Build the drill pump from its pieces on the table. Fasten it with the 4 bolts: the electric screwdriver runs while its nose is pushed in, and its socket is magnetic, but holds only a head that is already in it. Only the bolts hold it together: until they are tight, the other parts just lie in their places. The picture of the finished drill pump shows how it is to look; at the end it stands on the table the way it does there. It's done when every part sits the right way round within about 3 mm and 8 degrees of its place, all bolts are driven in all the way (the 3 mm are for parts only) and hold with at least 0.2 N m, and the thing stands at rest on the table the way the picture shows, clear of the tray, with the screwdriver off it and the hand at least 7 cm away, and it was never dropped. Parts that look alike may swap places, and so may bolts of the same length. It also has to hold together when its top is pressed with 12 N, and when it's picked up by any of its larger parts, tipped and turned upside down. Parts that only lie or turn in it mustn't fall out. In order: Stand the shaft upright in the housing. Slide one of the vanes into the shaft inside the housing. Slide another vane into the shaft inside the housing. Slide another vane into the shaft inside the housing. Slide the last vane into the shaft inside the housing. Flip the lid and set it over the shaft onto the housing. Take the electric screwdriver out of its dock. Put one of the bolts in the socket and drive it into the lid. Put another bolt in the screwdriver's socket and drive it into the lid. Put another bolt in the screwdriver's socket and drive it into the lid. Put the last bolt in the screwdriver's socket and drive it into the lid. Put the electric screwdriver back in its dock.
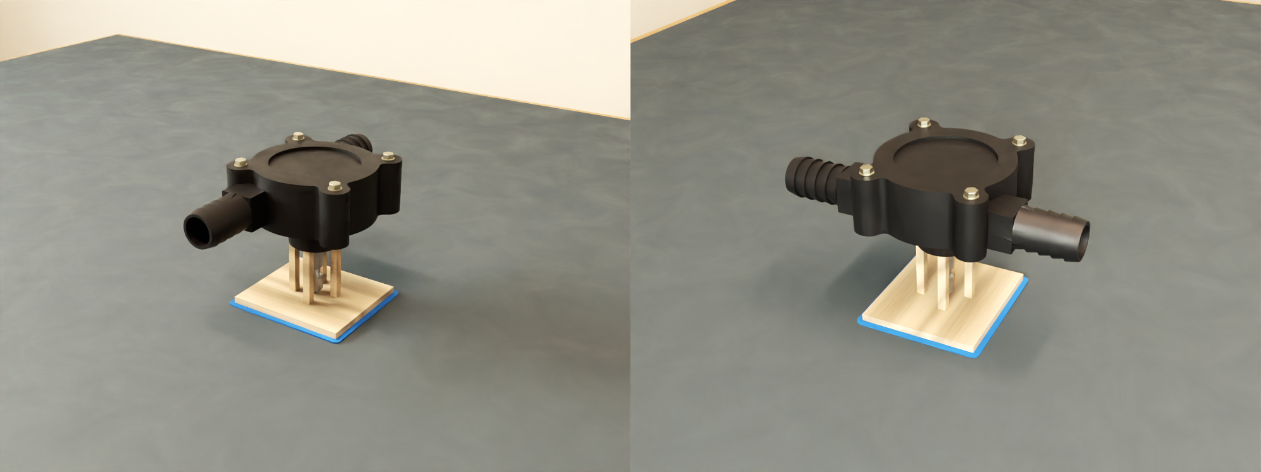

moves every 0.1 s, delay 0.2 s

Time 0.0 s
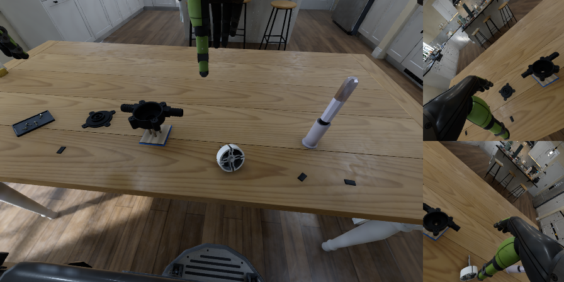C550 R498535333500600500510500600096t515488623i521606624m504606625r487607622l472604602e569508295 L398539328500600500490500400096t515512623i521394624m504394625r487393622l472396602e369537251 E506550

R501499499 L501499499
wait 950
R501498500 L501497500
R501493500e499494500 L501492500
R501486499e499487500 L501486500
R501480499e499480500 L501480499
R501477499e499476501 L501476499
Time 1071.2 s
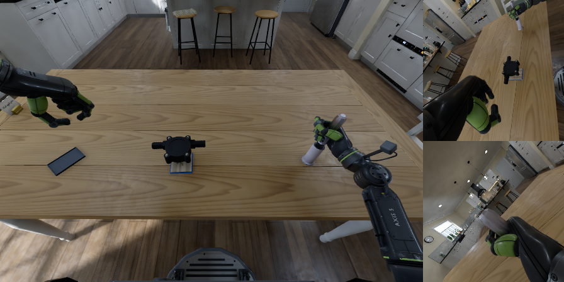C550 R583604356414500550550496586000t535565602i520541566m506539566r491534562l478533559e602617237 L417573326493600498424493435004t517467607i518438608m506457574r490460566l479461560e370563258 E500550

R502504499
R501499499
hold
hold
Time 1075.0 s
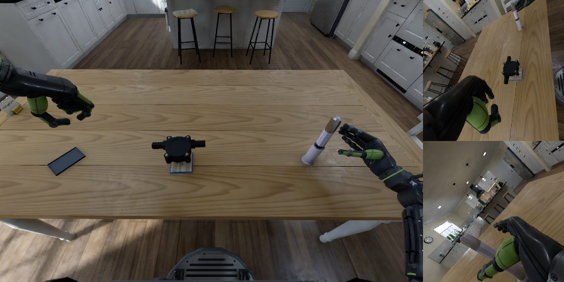C550 R607605342414500550550496586096t515488623i521606624m504606625r488607622l472603603e602616230 L417573326493600498424493435004t517467607i518438608m506457574r490460566l479461560e370563259 E500550

hold
hold
hold
hold
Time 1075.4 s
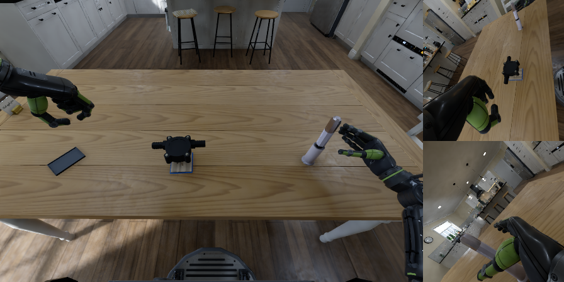C550 R607605342414500550550496586096t515488623i521606624m504606625r488607622l472603603e602616230 L417573326493600498424493435004t517467607i518438608m506457574r490460566l479461560e370563259 E500550

done
